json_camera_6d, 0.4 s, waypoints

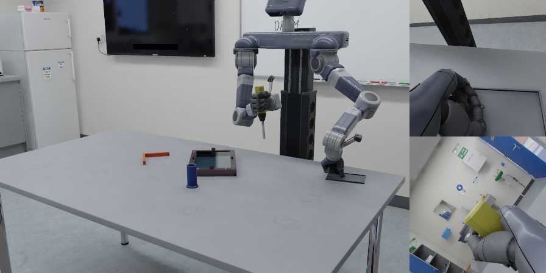R 240 -147 1642, 23 9 -97, -97 1 -23, 0, tips 36 65 102, 20 35 71, 5 33 71, -9 29 68, -21 29 64. L 565 169 1754, 36 90 25, 9 23 -97, 0, tips 18 -39 106, 19 -53 108, 6 -43 74, -10 -40 66, -21 -39 60. Base. Camera 602, -2 -97 -24
{"right": {"position": [0.240, -0.147, 1.642], "rotation": [0.015, -0.996, -0.088, -0.973, 0.005, -0.230], "gripper": 0.000, "thumb": [0.036, 0.065, 0.102], "index": [0.020, 0.035, 0.071], "middle": [0.005, 0.033, 0.071], "ring": [-0.009, 0.029, 0.068], "little": [-0.021, 0.029, 0.064]}, "left": {"position": [0.565, 0.169, 1.754], "rotation": [0.928, -0.372, -0.002, 0.091, 0.231, -0.969], "gripper": 0.000, "thumb": [0.018, -0.039, 0.106], "index": [0.019, -0.053, 0.108], "middle": [0.006, -0.043, 0.074], "ring": [-0.010, -0.040, 0.066], "little": [-0.021, -0.039, 0.060]}, "base": [0.000, 0.000, 0.000]}

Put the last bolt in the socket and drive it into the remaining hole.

{"right": {"position": [0.240, -0.147, 1.641], "rotation": [0.018, -0.995, -0.095, -0.973, 0.005, -0.230], "gripper": 0.000, "thumb": [0.034, 0.071, 0.098], "index": [0.022, 0.045, 0.055], "middle": [0.006, 0.045, 0.058], "ring": [-0.010, 0.043, 0.052], "little": [-0.023, 0.040, 0.045]}, "left": {"position": [0.565, 0.170, 1.754], "rotation": [0.928, -0.372, 0.000, 0.093, 0.231, -0.969], "gripper": 0.000, "thumb": [0.017, -0.039, 0.105], "index": [0.019, -0.051, 0.108], "middle": [0.006, -0.043, 0.072], "ring": [-0.010, -0.040, 0.064], "little": [-0.021, -0.039, 0.058]}, "base": [0.000, 0.000, 0.000]}
